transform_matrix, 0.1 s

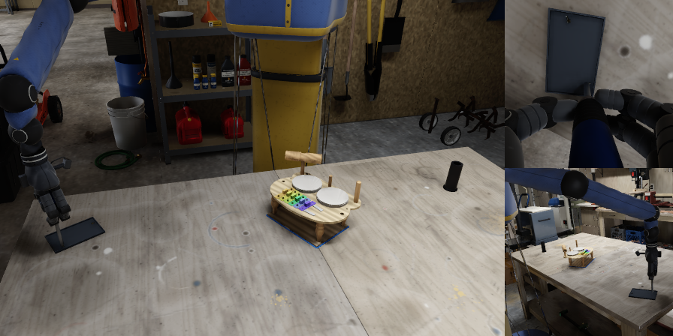R 907 -443 104, 2 5 -100, 49 87 6, 13, tips 0 -21 157, 15 15 159, -15 15 159. Base. Camera 1640 344 793, -83 -24 -50, -28 96 0
matrix: -0.872 0.489 0.019 0.907 0.489 0.871 0.053 -0.443 0.009 0.055 -0.998 0.104; gripper: 0.013; thumb: 0.000 -0.021 0.157; index: 0.015 0.015 0.159; middle: -0.015 0.015 0.159
base: 0.000 0.000 0.000

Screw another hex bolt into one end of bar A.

matrix: -0.746 0.666 0.028 0.909 0.666 0.744 0.057 -0.443 0.017 0.061 -0.998 0.104; gripper: 0.001; thumb: 0.000 -0.005 0.148; index: 0.015 0.002 0.153; middle: -0.015 0.001 0.152
